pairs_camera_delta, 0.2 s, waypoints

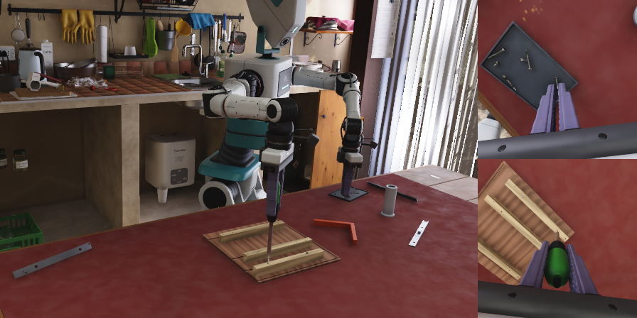R 89 127 1336, -6 95 29, -36 25 -90, 30. L 406 127 1969, -6 95 30, 17 30 -94, 6. Base. Camera 702, 5 -95 -29

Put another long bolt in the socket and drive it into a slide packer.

R: position x=+0 y=+0 z=+0 rotation rx=-0.1 ry=-0.1 rz=+0.0 grip=-30 | L: position x=+0 y=+0 z=+0 grip=+2 | base forward=+0 left=+0 turn_left=+0.0
